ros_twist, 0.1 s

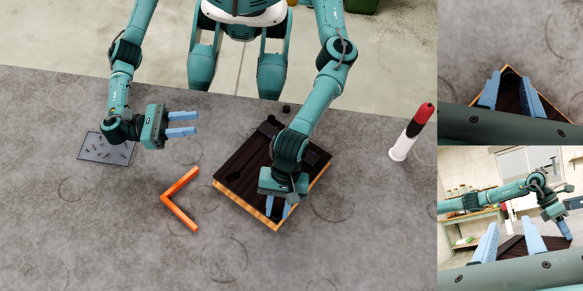R 565 -43 949, -8 96 26, 100 9 0, 35. L 708 192 830, 32 0 -95, 0 -100 0, 29. Base. Camera 1177 123 1830, -53 -9 -84, -17 99 0

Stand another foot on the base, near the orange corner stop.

right_twist: {linear: {x: 0.000, y: 0.000, z: 0.000}, angular: {x: 0.00, y: 0.00, z: 0.00}}
right_gripper: {position: 0.035}
left_twist: {linear: {x: 0.000, y: 0.001, z: 0.105}, angular: {x: 0.00, y: 0.00, z: 0.00}}
left_gripper: {position: 0.029}
cmd_vel: {linear: {x: 0.000, y: 0.000}, angular: {z: 0.00}}
